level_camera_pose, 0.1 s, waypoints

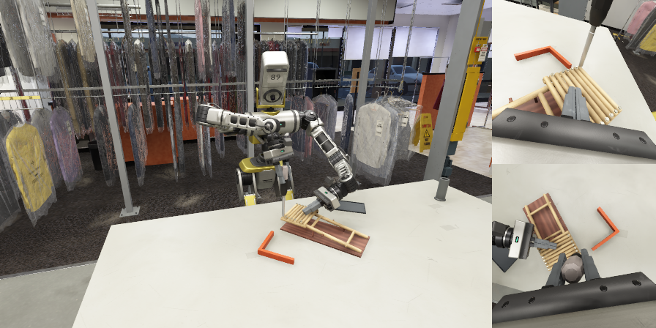R 143 404 950, 25 92 -31, -78 0 -63, 28. L 234 554 969, -86 46 -22, -24 1 97, 0. Base. Camera 630, -1 34 94, 100 2 0
R536601487525592469422500437028 L559639492414546478476501597000 B500500500

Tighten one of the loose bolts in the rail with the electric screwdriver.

R536602487524592471422501438000 L559640493414546479476500597005
